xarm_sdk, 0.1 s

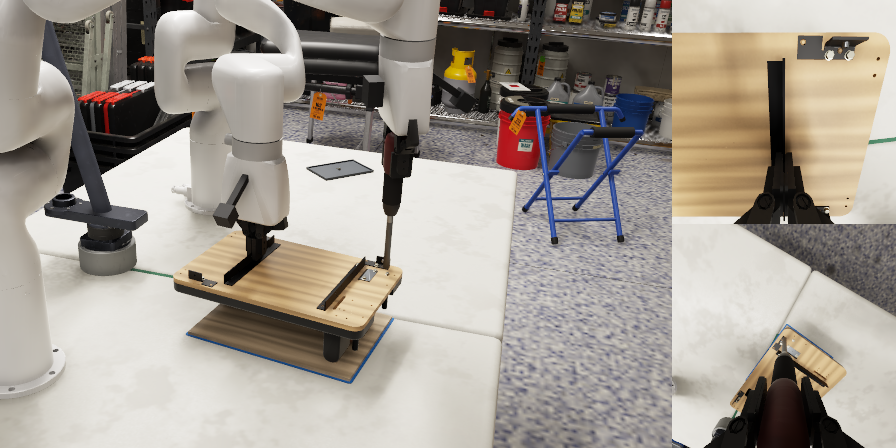R 519 -34 290, -1 9 -100, 47 -88 -8, 34. L 311 -61 123, 0 0 -100, -99 14 0, 1. Camera 670 -1010 610, -22 89 -40, 96 26 5
right.set_servo_cartesian([519.5, -34.3, 290.0, -175.2, -1.7, 27.9])
right.set_gripper_position(327)
left.set_servo_cartesian([310.5, -60.5, 123.2, 179.9, -0.2, -97.8])
left.set_gripper_position(11)

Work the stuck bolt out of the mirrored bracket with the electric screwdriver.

right.set_servo_cartesian([519.2, -35.0, 289.9, -176.0, -1.2, 28.0])
right.set_gripper_position(0)
left.set_servo_cartesian([311.1, -60.7, 124.0, 180.0, -0.3, -97.9])
left.set_gripper_position(0)
